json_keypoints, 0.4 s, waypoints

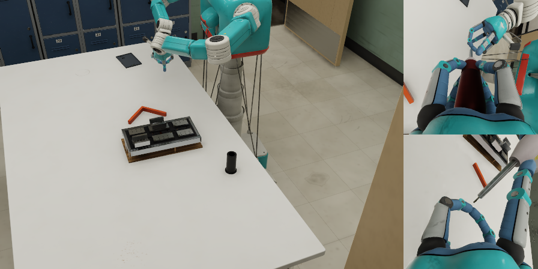R 378 41 137, 22 78 -58, 96 -27 0, 0, tips 0 -5 111, 92 0 112, 0 5 111, -92 0 112. L 399 144 234, -17 -71 -68, 0 -69 72, 26, tips 0 21 122, 20 0 122, 0 -19 122, -19 0 122. Base. Camera 754 2011 1233, -22 -76 -61, -96 28 1
{"right": {"points": [351.5, -52.7, 206.5, 368.4, 43.9, 136.6, 387.6, 38.6, 136.7], "thumb": [0.0, -5.1, 110.9], "index": [91.9, 0.0, 112.3], "middle": [0.0, 4.6, 110.9], "ring": [-92.1, 0.0, 112.1]}, "left": {"points": [419.4, 229.4, 315.3, 399.5, 127.8, 250.4, 399.4, 159.5, 217.0], "thumb": [0.0, 20.7, 122.1], "index": [19.6, 0.0, 122.2], "middle": [0.0, -18.8, 121.9], "ring": [-18.6, 0.0, 121.6]}, "base": [0.0, 0.0, 0.000]}

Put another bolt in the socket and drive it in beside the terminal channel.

{"right": {"points": [392.0, -131.4, 227.2, 400.8, -48.2, 139.9, 426.7, -63.4, 133.4], "thumb": [0.0, -12.8, 110.9], "index": [96.6, 0.0, 108.1], "middle": [0.0, 13.4, 110.7], "ring": [-96.0, 0.0, 108.2]}, "left": {"points": [454.2, 311.8, 341.8, 442.0, 233.0, 250.7, 437.6, 259.2, 234.0], "thumb": [0.0, -7.3, 105.0], "index": [-19.4, -3.0, 91.6], "middle": [1.0, 20.2, 88.9], "ring": [18.3, -3.0, 91.6]}, "base": [0.2, 0.0, 0.000]}
